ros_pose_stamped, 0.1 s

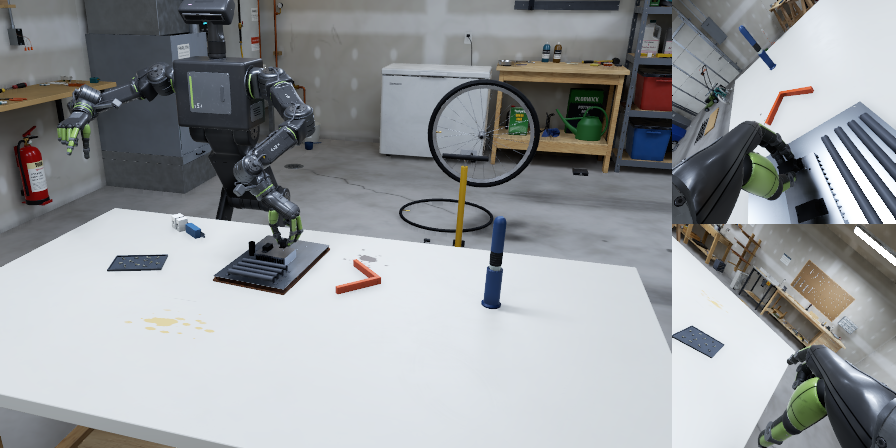R 520 -239 1018, 33 9 -94, 91 24 34, 72, tips 15 -12 123, 15 106 123, 6 43 75, -10 40 66, -21 39 59. L 579 463 837, -1 2 -100, 0 -100 -2, 12, tips 15 -31 124, 24 -58 125, 6 -59 125, -11 -43 56, -22 -42 51. Base. Camera 2001 1032 1476, -89 -27 -36, -29 96 0
right_pose: {position: {x: 0.5204, y: -0.2389, z: 1.0178}, orientation: {x: 0.600, y: 0.781, z: 0.139, w: 0.105}}
right_gripper: {position: 0.0719}
right_thumb: {thumb_x: 0.0151, thumb_y: -0.0124, thumb_z: 0.1229}
right_index: {index_x: 0.0150, index_y: 0.1057, index_z: 0.1234}
right_middle: {middle_x: 0.0059, middle_y: 0.0433, middle_z: 0.0746}
right_ring: {ring_x: -0.0098, ring_y: 0.0400, ring_z: 0.0658}
right_little: {little_x: -0.0213, little_y: 0.0393, little_z: 0.0594}
left_pose: {position: {x: 0.5793, y: 0.4634, z: 0.8369}, orientation: {x: -1.000, y: -0.002, z: 0.005, w: 0.012}}
left_gripper: {position: 0.0120}
left_thumb: {thumb_x: 0.0151, thumb_y: -0.0313, thumb_z: 0.1242}
left_index: {index_x: 0.0242, index_y: -0.0576, index_z: 0.1249}
left_middle: {middle_x: 0.0062, middle_y: -0.0591, middle_z: 0.1248}
left_ring: {ring_x: -0.0105, ring_y: -0.0431, ring_z: 0.0560}
left_little: {little_x: -0.0215, little_y: -0.0419, little_z: 0.0511}
base: {forward: 0.0000, left: 0.0000, turn_left: 0.000}

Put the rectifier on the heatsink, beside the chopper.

right_pose: {position: {x: 0.5205, y: -0.2391, z: 1.0177}, orientation: {x: 0.600, y: 0.781, z: 0.139, w: 0.104}}
right_gripper: {position: 0.0723}
right_thumb: {thumb_x: 0.0148, thumb_y: -0.0125, thumb_z: 0.1232}
right_index: {index_x: 0.0150, index_y: 0.1062, index_z: 0.1235}
right_middle: {middle_x: 0.0059, middle_y: 0.0432, middle_z: 0.0745}
right_ring: {ring_x: -0.0099, ring_y: 0.0403, ring_z: 0.0658}
right_little: {little_x: -0.0212, little_y: 0.0391, little_z: 0.0589}
left_pose: {position: {x: 0.5792, y: 0.4634, z: 0.8370}, orientation: {x: -1.000, y: -0.002, z: 0.005, w: 0.012}}
left_gripper: {position: 0.0000}
left_thumb: {thumb_x: 0.0166, thumb_y: -0.0412, thumb_z: 0.1211}
left_index: {index_x: 0.0232, index_y: -0.0525, index_z: 0.1232}
left_middle: {middle_x: 0.0064, middle_y: -0.0554, middle_z: 0.1227}
left_ring: {ring_x: -0.0107, ring_y: -0.0434, ring_z: 0.0559}
left_little: {little_x: -0.0212, little_y: -0.0419, little_z: 0.0511}
base: {forward: 0.0000, left: -0.0002, turn_left: 0.000}
